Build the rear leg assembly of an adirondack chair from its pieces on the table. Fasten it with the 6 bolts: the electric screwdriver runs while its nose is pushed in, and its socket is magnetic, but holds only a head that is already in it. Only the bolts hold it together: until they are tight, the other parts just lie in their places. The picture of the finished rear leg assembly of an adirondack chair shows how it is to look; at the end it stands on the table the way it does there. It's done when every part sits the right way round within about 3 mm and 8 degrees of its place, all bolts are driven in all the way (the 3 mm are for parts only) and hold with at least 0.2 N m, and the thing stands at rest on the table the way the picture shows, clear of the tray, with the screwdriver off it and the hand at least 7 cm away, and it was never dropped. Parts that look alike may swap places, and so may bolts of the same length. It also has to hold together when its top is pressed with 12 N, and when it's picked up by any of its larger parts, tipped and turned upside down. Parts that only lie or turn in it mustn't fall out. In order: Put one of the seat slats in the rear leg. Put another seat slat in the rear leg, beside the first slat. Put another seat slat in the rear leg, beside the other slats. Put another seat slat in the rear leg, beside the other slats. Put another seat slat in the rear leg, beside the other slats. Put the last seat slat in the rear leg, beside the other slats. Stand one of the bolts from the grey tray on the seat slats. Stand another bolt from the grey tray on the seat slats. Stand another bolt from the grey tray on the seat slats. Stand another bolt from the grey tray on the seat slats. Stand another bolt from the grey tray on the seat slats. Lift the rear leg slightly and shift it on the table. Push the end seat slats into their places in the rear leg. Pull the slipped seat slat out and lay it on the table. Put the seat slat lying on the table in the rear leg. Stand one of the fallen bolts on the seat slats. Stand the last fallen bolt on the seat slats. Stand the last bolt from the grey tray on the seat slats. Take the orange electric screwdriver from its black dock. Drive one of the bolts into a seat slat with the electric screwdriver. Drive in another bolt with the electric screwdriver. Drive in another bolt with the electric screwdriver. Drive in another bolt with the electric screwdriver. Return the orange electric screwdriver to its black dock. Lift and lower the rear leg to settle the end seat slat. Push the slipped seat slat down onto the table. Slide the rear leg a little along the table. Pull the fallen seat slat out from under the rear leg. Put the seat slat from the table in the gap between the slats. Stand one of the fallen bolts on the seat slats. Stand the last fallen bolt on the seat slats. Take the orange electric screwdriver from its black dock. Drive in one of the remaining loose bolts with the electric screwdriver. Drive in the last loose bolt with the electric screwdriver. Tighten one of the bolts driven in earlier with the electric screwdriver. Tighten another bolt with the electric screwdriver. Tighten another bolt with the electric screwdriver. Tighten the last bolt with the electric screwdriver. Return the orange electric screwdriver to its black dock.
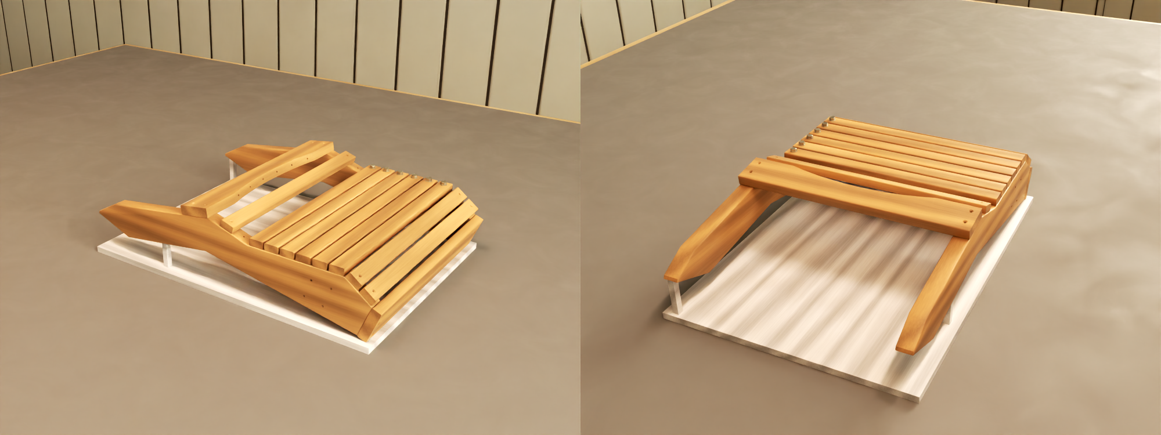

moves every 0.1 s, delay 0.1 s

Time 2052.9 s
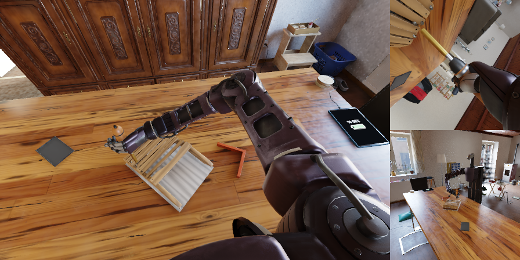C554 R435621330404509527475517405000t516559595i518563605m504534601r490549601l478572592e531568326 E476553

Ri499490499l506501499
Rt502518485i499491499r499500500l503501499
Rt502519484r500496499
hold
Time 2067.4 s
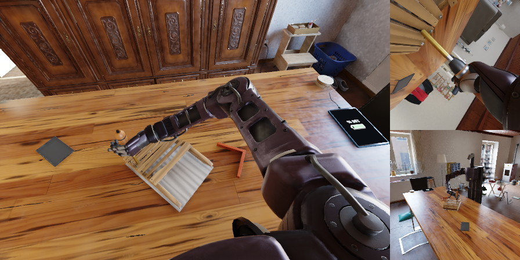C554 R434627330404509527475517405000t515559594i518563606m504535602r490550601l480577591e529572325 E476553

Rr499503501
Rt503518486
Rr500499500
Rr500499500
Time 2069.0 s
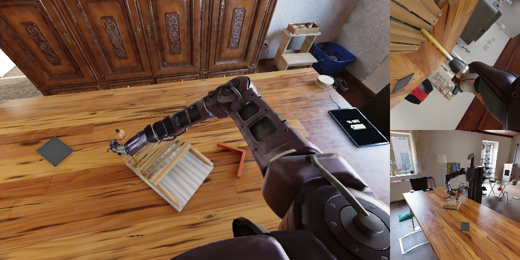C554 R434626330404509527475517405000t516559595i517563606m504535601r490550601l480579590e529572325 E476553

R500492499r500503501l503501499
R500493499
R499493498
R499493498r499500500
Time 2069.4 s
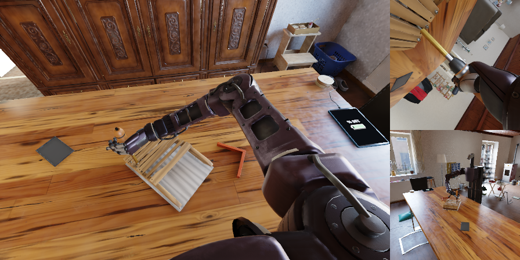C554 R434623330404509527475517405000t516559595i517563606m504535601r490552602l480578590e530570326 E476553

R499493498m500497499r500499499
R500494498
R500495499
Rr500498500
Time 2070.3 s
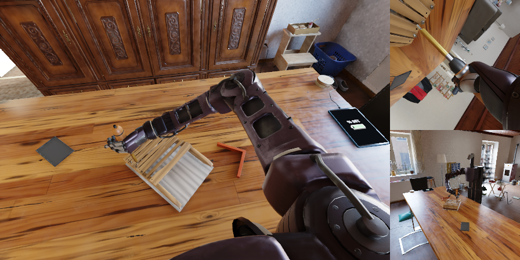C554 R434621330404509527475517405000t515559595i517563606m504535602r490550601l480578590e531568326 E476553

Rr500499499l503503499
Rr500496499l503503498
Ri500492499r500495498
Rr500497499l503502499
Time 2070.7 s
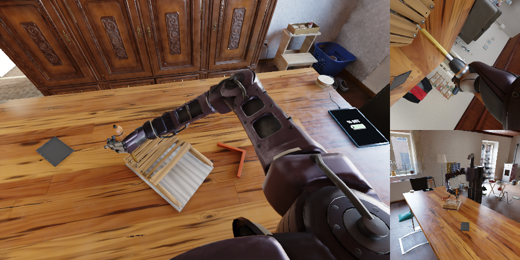C554 R434621330404509527475517405000t515559595i517563606m504535602r490551601l480579590e531568326 E476553

Rr500501500l503502499
Ri500491499
Rr500501501l504503499
Rr500498500
Ri500492499
Rr499501500
Rr499504501
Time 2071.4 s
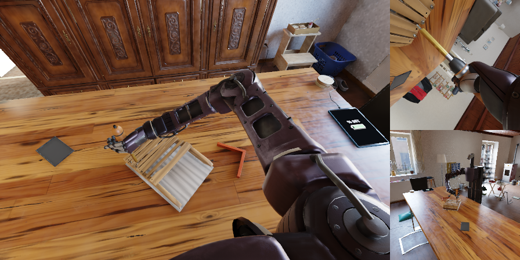C554 R434621330404509527475517405000t516559595i518563606m504535602r490549601l480581589e531568326 E476553

R496499500
R491499502r499500500
R484498505499500500500r500498499
R480498507t505521482i500490499m500494496l497498501
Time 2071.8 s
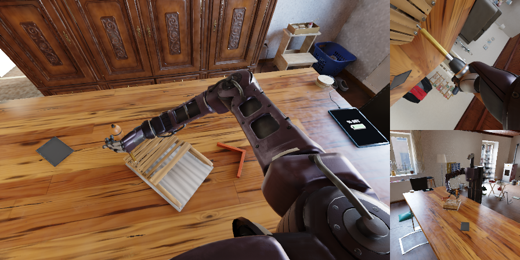C554 R432621331404509527475517405000t516559595i518563606m504535602r490552602l480581589e529568326 E476553

R479499507
R483501505t503520483m500495497l502500500
R489502502l505500500
R495501500t502519484
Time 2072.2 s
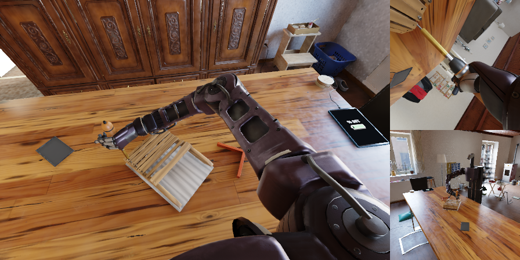C554 R425621334404508527475516405000t516559595i518563606m504534601r490550601l479578591e521570324 E476553

R498500500i499490498r500499500l503501499
Rt504520482m500495497l497495502
hold
Rt504520483r500501500
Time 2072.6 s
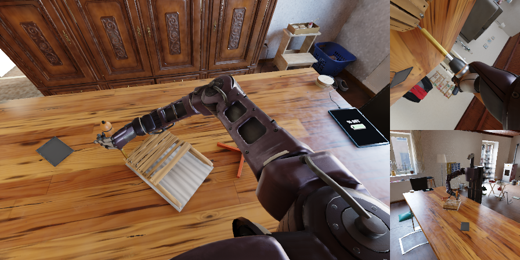C554 R424621334404508527475516405000t516560594i518563605m504534601r490550601l478575591e519570324 E476553

Rt502518485m500497499r500502501l505500499
Ri499489499l506502499
Rr500499500
Ri500490499m500496498r499500500
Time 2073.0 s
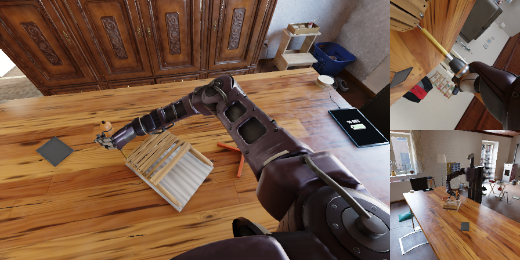C554 R424621334404508527475516405000t516559594i517563606m504535601r490551602l481575591e519570324 E476553

Rl502501500
Rr499501500
Rr500501500l502502499
hold
Rt503518485
Rr500499500l503502499
Rr500498499l503502499
Rl503502499
Rr500499500l503502499
Rr500499500l503502499
hold
Rm500497498r499500500l503502499
Rt502518486r499501500
hold
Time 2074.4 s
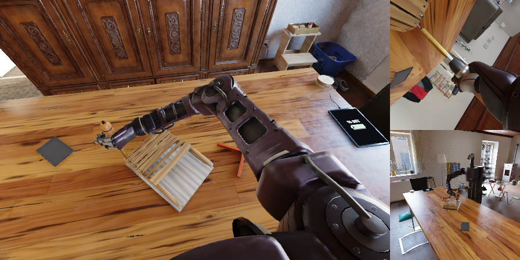C554 R424621334404508527475516405000t516559595i518563606m504535601r490551601l480579590e519570324 E476553

Ri499491499m500497499l504502499
Rt503519485r500498500
Rr500497499l504502499
Rm500496498r500498500l504501499
Rr500502501
Rt504520482i500490498m500494495l497499501
Rm500494496r500504501
Rr499502500
Rt502518486m500497500r499500500l505500499
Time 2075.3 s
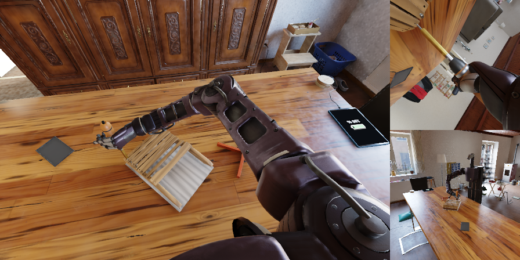C554 R424621334404508527475516405000t516560594i518563605m504534600r490552602l477579590e519570324 E476553

Ri499490499r500496499l507500499
Rm500497499l506501499
Rt504520483m500494496r500499500l497493502
Rt504520482r500503501l497500500
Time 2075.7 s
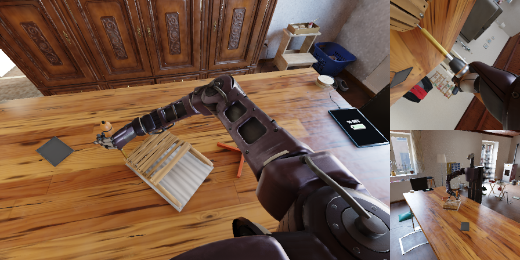C554 R424621334404508527475516405000t516559595i517563605m504535602r490550601l480579590e519570324 E476553

Rt503519484m500495497l502498500
Rm500496498l505499500
Rt502518485r500499499
Rt504519484m500495497l497495502
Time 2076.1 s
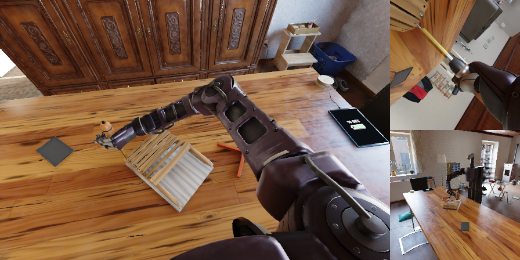C554 R424621334404508527475516405000t516560594i517563605m504534601r490553602l480576591e519570324 E476553

Rt502518485m500496498r500498499l502499500
Rr500498499
Rr500498499
hold
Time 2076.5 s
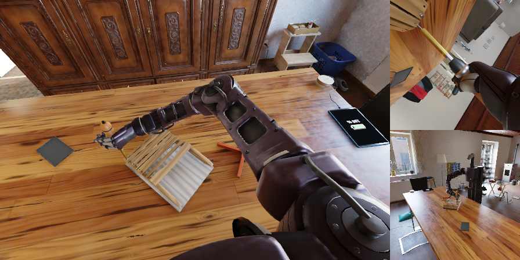C554 R424621334404508527475516405000t516559594i517563605m504535601r490551601l480573592e519570324 E476553

Rr500498500l502501500
hold
Rr500499500l502501500
Rt502518486r499503501l502502499
Rr499504501
Rl502502499
Rt503519485r499500500
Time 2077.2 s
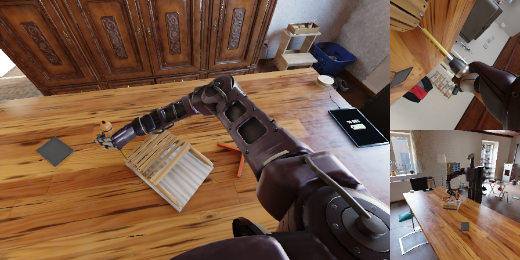C554 R424621334404508527475516405000t515559595i517563605m504535601r490551601l480575591e519570324 E476553

Rm500497499r500498499l502502499
hold
Rr500499500
Rm500496498r500499500l503502499
hold
Rr500501500
Rt502519485i500491499l503502499
Rl503502499
Rr500497499l503502499
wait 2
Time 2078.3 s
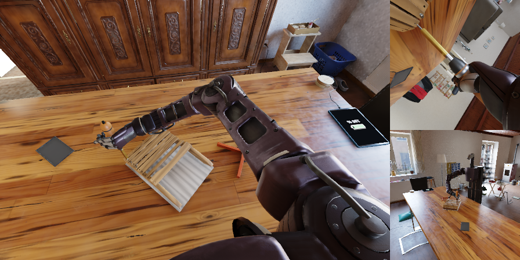C554 R424621334404508527475516405000t515559595i517563605m504535602r490550600l480578590e519570324 E476553

Rr499500501l503502499
Rr499502501
Rr499503501
Rt504520482i500490498m500494495r500504501l497499501
Rr500501500
Rt503519484i500491499m500496497r500498499l502501499
Rt502518486i500490499m500498500r500496499l505500499
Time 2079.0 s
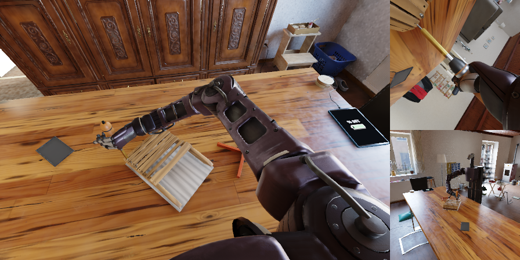C554 R424621334404508527475516405000t516560594i518563605m504534600r490552602l477578590e519570324 E476553

R500500498l506499500
Rt502518485m500497499r500500501l503500500
R500501498m500496498r499504501l502502499
R500502498r499505501
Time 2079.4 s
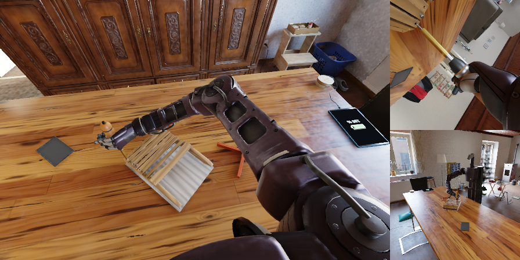C554 R424622334404508527475516405000t516559595i518563605m504535602r490549601l480577591e519570324 E476553

R499502498
R499502499r500498499
R499502499r500495499l503501499
R500502499
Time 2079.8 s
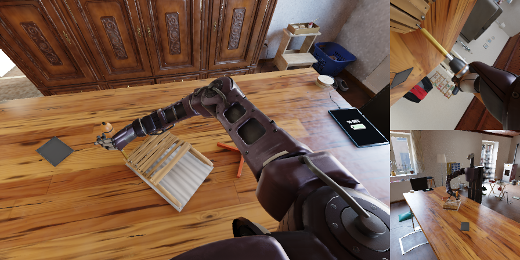C554 R424622334404508527475516405000t516559594i518563605m504535601r490553601l480578590e519571324 E476553

R500503499r500499500
Rt502518486r500505501
R500503499
Rr499503501
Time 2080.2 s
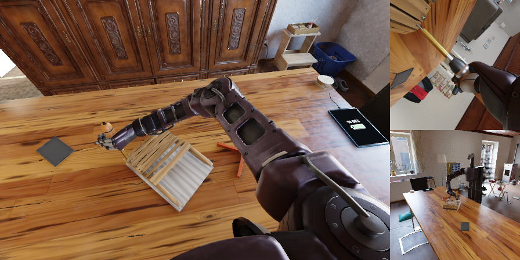C554 R424623334404509527475516405000t516559594i518563605m504535601r490550601l480577591e518571324 E476553

Rr500496499
hold
Rr500497499
Rr499502501l503503499
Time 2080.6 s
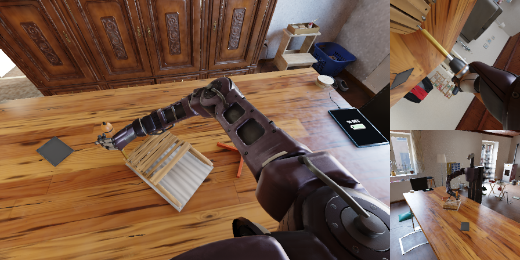C554 R424623334404509527475516405000t515559595i518563605m504535601r490550601l480577591e518571324 E476553

Rr499503501
Rm500497499
Rt504520483m500495497l497500501
Rt504520482r500498499l497494502
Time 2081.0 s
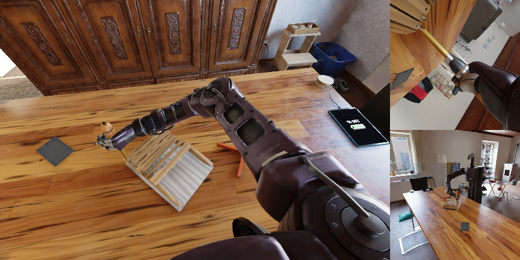C554 R424623334404509527475516405000t515559595i518563605m504535602r490552602l480578590e518571324 E476553

Rm500494496l497500500
Rt502518485m500496498l505500499
Rm500497499l506503498
Rt502517486l506502499
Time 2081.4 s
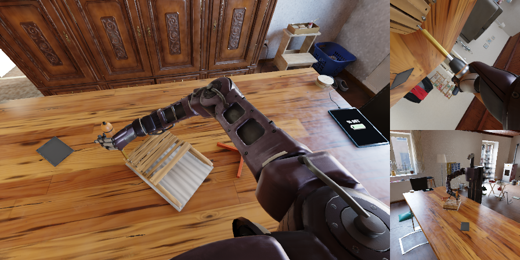C554 R424623334404509527475516405000t516560594i518563605m504534601r490550601l478574592e518571324 E476553

Rl503503499
hold
Rr500499500l503503499
Rl503503499
hold
Rl503503499
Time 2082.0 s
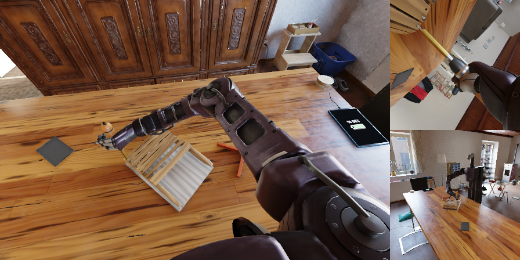C554 R424623334404509527475516405000t516559594i518563605m504535602r490550601l480577591e518571324 E476553

Rr500501500l503502499
Rt502517486
Rt504519484m500495496l497499501
Rr500498500
Rt502518486m500497499l502501500
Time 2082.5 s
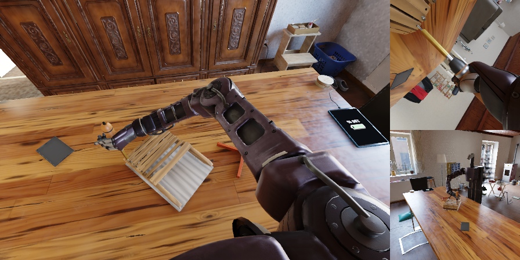C554 R424623334404509527475516405000t516559594i518563605m504534601r490551601l478578590e518571324 E476553

Rm500498500l505500499
Rr499503501l506500499
Rm500496498r499505501
Rt503519485l502502499
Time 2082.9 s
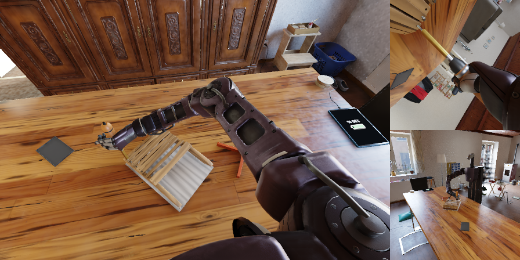C554 R424623334404509527475516405000t516559595i518563605m504535602r490550601l480576591e518571324 E476553

Rr500501500
Rr500496499
Rl503502499
hold
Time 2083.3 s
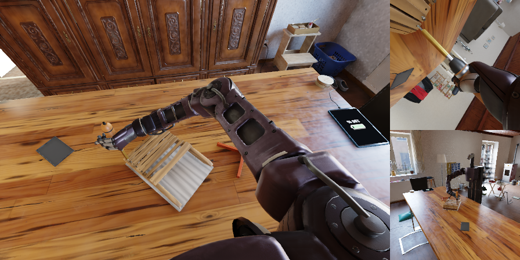C554 R424623334404509527475516405000t516559595i518563605m504535602r490551601l480576591e518571324 E476553

Rr500501500
Rm500497498r499504501l503502499
Rr499503501l503502499
Rr500499500l503503499
Rt504520483m500495497r500496499l497499501
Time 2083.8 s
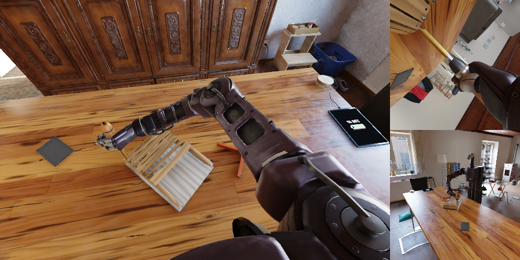C554 R424623334404509527475516405000t516559595i518563605m504535601r490553602l480579590e518571324 E476553

Rr500497499
Rt503519484m500497498r500501500l502500500
Rt502518485m500497499r500504501l505500499
Rr500503501l506500499
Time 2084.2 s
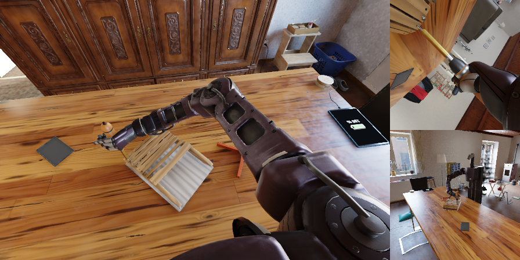C554 R424623334404509527475516405000t516559594i518563605m504534601r490550601l478578591e518571324 E476553

Rr500499500l503502499
Rt504519484m500495497r500496499l497495502
Rr500497499
Rt503518486m500496498r499501500l502502499
Rt502518485r499504501l505501499
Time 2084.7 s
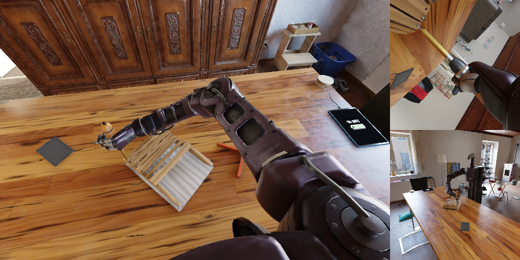C554 R424623334404509527475516405000t516559594i518563605m504534601r490549601l478574592e518571324 E476553

Rr500503501l506501499
Rr500499500
Rt504519484m500495497r500497499l497496502
Rt503518486m500496498r500498499l502502499
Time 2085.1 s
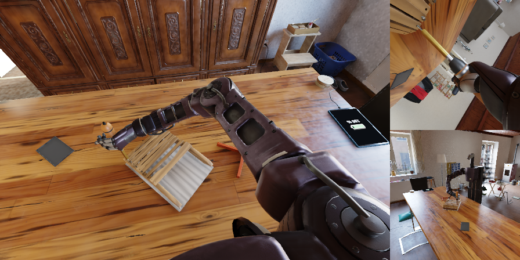C554 R424623334404509527475516405000t516559594i518563605m504535602r490551601l480576591e518571324 E476553

Rr500502500l502501499
Rt502518485l505501499
Rr499500500l503501499
Rr500497499
hold
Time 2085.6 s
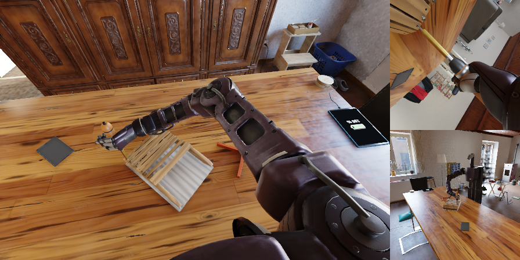C554 R424623334404509527475516405000t516559594i518563605m504535602r490551601l480575591e518571324 E476553

Rt502518486r500499500
Rr499502501
hold
Rr499502501
hold
Rm500497498
Rr500501500
Rr500502500
Rm500497499r500501500
Rr500499500l503503499
Rr500497499
Rl504503499
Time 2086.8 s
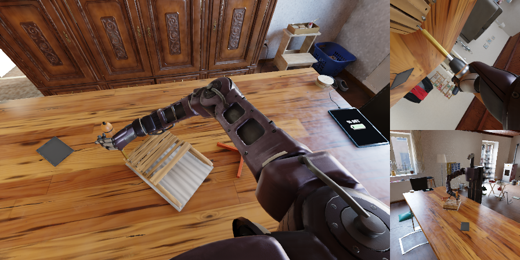C554 R424623334404509527475516405000t515559595i518563605m504535602r490552601l480575591e518571324 E476553

Ri499491499r500499500l504503498
Rl504503498
Rr499502501l504502499
Rr499503501
hold
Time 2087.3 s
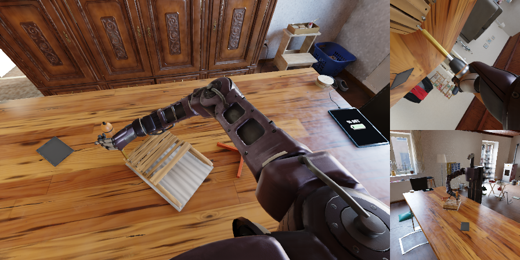C554 R424623334404509527475516405000t515559595i517563606m504535602r490550601l480577590e518571324 E476553

Rt504520483i500490499m500494496r500501500l497499501
Rr500498499
Rr500497499l497500501
Rt503518485i500490498m500497499r500497499l505500499
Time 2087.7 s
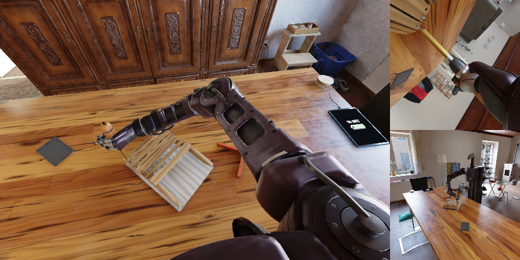C554 R424623334404509527475516405000t516559595i517563606m504534601r490552602l477577591e518571324 E476553

Rm500498499r500499500l507500499
Rr500502501
Rm500496498l503502499
R500501499t502518486r499503501
R500499498
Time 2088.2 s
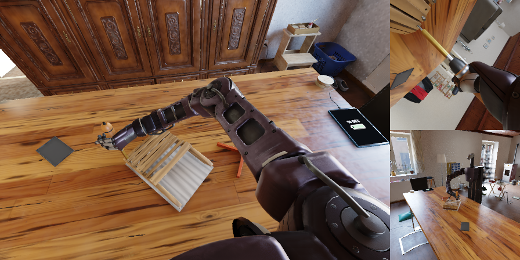C554 R424623334404509527475516405000t516559594i517563605m504535601r490551602l480576591e518571324 E476553

R500497499r499500500l503502499
R500496499i500491499m500496498r500498499
R500495499l503502499
R500496499
